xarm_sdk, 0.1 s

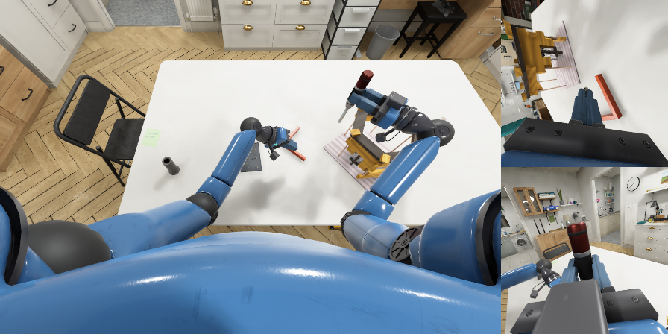R 549 -318 379, 63 77 -1, 77 -63 0, 30. L 530 -176 120, 6 -78 -62, 7 62 -78, 2. Base. Head 0 64. Camera 92 0 826, 44 0 -90, 0 -100 0
right.set_servo_cartesian([548.9, -317.8, 378.8, 168.9, -89.7, 61.8])
right.set_gripper_position(269)
left.set_servo_cartesian([529.5, -176.3, 119.6, -128.4, 5.4, 179.9])
left.set_gripper_position(16)
base.move(0.0, 0.0, 0.0)
head.move(0.1, 64.1)

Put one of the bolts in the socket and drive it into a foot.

right.set_servo_cartesian([548.5, -317.7, 379.2, 158.0, -89.8, 72.6])
right.set_gripper_position(0)
left.set_servo_cartesian([532.7, -197.5, 132.0, -121.3, -7.2, 188.3])
left.set_gripper_position(3)
base.move(0.0, 0.1, 0.0)
head.move(0.2, 64.1)
